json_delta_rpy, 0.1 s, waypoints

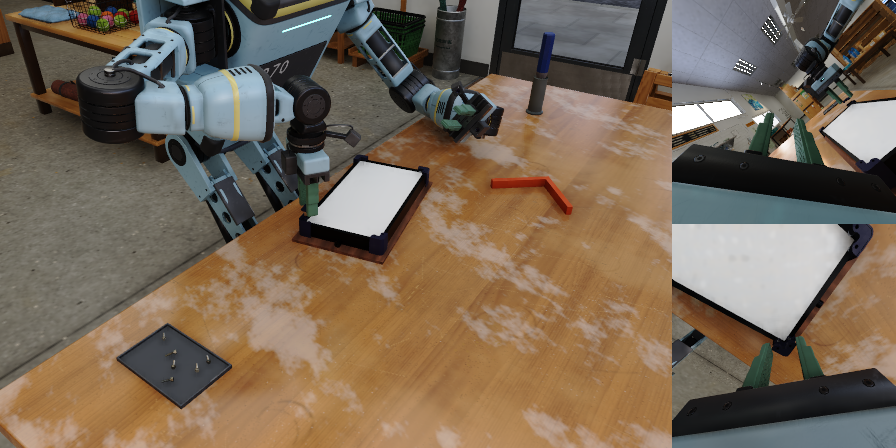R 400 -290 73, 0 -1 -100, 84 -54 0, 34. L 519 55 163, 1 -94 34, -50 -30 -81, 29. Base. Camera 1007 -1016 645, -50 67 -55, 80 60 0

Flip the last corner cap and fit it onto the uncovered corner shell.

{"right": {"position": {"x": -0.1, "y": 0.2, "z": -2.8}, "grip": 0.28}, "left": {"position": {"x": 0.6, "y": -0.6, "z": 0.8}}, "base": {"forward": -0.1, "left": 0.2, "turn_left": 0.0}}
